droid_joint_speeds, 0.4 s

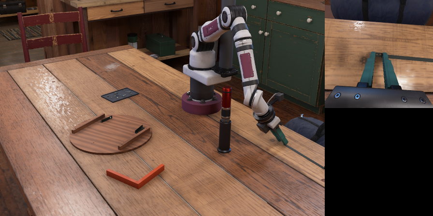R joints -77 54 97 35 59 23, -54 417 778, -60 2 -80, 3 100 0, 17. Camera 964 1347 1509, -45 -79 -41, -86 50 -2

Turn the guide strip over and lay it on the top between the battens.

[0.01, -0.24, 0.07, -0.12, 0.10, 0.10, 1.00]
